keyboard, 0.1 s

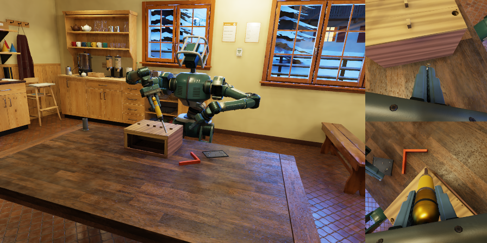R -143 290 1356, 39 90 -21, -78 20 -60, 31. L 77 431 1413, -61 72 34, 64 19 74, 2. Base. Camera 1369, 1 27 96, 100 -5 0

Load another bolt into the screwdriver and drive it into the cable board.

R> d7 r9 w10 x31 L> a7 r7 w1 i3 q2 x2
